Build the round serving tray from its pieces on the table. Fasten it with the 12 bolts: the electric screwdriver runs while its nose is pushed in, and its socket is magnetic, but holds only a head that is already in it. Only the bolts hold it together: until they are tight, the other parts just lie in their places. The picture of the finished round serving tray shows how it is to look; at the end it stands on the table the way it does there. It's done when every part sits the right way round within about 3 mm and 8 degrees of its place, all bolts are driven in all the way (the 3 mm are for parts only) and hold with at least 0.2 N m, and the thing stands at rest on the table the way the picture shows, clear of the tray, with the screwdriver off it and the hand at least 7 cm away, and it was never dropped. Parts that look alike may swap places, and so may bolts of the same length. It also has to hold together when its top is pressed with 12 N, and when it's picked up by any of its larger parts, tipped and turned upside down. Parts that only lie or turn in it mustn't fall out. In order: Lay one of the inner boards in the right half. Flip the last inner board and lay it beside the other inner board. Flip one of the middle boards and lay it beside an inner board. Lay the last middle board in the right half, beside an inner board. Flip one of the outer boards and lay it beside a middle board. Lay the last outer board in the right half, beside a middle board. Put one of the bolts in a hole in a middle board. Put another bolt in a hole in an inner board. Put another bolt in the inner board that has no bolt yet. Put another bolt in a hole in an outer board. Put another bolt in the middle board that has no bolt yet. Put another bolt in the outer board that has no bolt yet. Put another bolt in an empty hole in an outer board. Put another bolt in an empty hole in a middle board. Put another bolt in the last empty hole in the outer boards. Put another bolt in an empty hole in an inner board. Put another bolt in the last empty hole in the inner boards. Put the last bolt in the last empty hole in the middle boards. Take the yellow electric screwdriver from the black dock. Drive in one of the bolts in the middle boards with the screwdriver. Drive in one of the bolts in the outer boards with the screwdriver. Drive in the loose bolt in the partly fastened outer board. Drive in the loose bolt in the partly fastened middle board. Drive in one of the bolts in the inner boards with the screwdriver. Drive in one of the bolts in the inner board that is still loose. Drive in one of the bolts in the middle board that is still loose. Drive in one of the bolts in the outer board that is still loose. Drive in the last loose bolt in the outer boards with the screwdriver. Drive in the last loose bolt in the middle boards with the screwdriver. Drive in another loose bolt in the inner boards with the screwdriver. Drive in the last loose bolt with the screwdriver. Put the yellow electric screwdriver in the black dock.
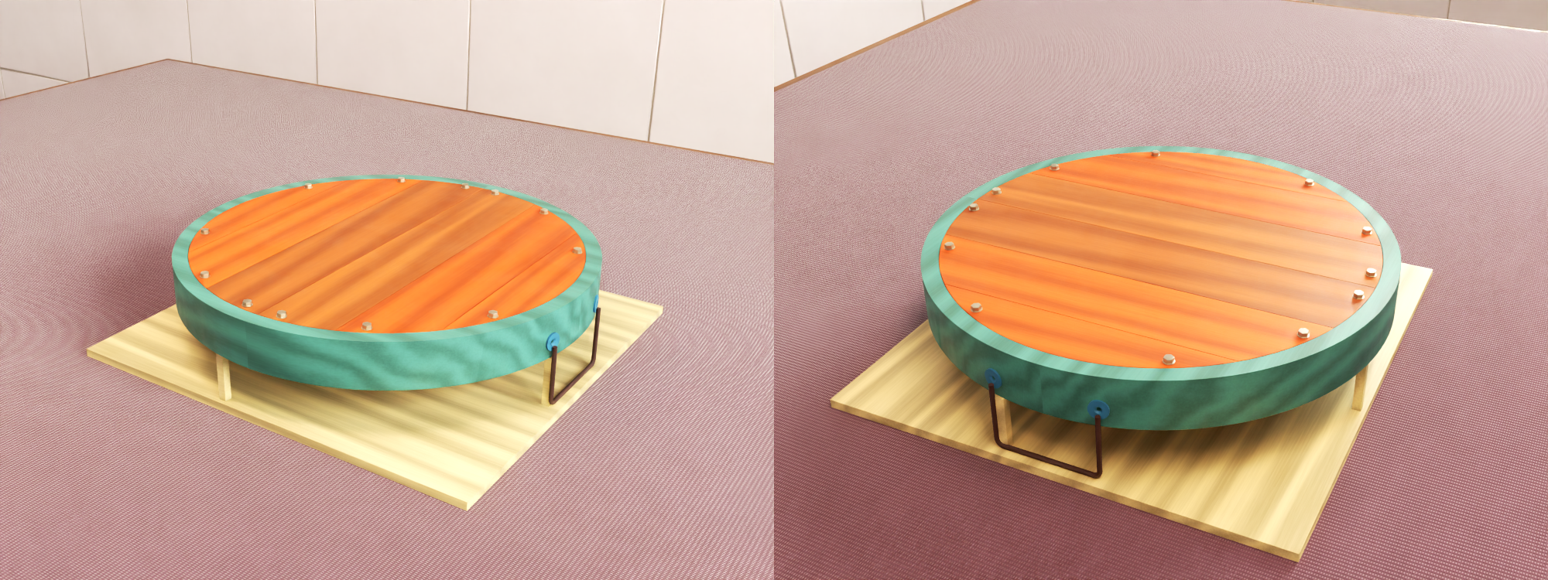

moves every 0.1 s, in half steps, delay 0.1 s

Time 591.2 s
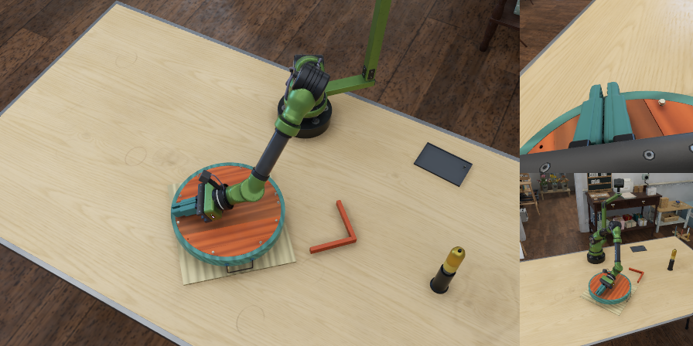C555 R444840450409542497497500600006e532759492

hold
R500502500
R498502500
R498504500
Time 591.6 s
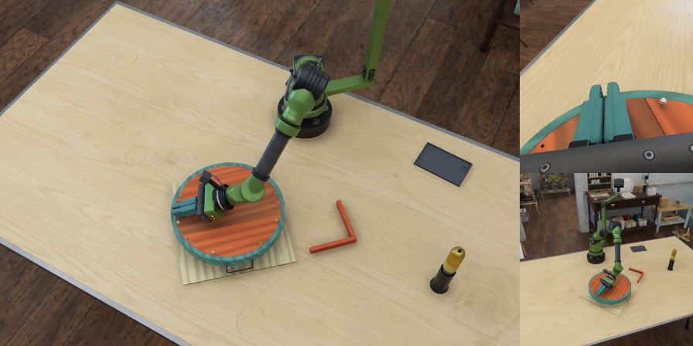C555 R444840450409542497497500600006e532760492

hold
hold
hold
hold
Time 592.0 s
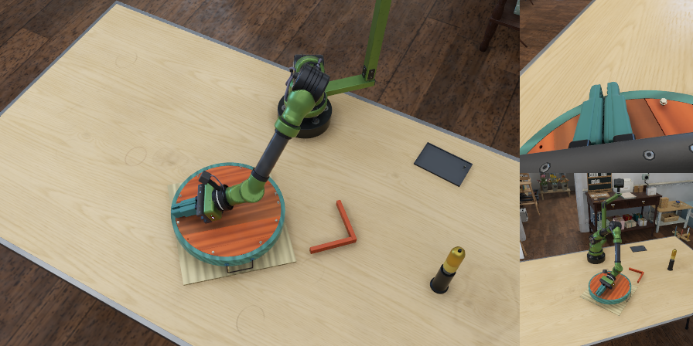C555 R444841450409542497497500600006e532760492

hold
hold
hold
hold
